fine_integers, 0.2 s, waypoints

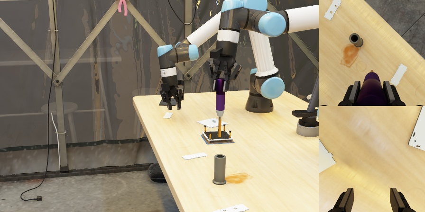R 562 -293 86, -14 14 -98, -64 74 20, 50. L 512 282 317, 19 18 -97, 71 -71 0, 32. Camera 979 1712 656, -16 -95 -27, -99 17 -1
56166,-29344,8562,10646,-28589,-2802,4969,51230,28218,31733,-27892,-11547,-3723,3161

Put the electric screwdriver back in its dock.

57286,-33687,7995,14661,-27502,-1217,5641,52708,33189,31933,-27816,-11530,-3817,0
